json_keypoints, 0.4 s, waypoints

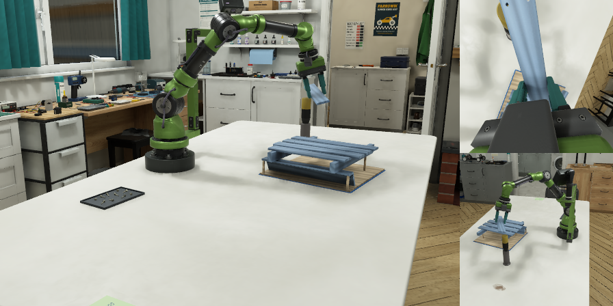R 406 352 237, 20 20 -96, 88 39 26, 43. Camera 847 -1303 430, -42 88 -24, 90 43 0
{"arm": {"points": [382.9, 328.7, 352.8, 378.4, 339.8, 229.3, 434.2, 364.5, 245.7]}}

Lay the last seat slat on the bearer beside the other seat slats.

{"arm": {"points": [474.3, 264.8, 345.2, 477.0, 263.1, 223.6, 501.6, 293.9, 230.3]}}
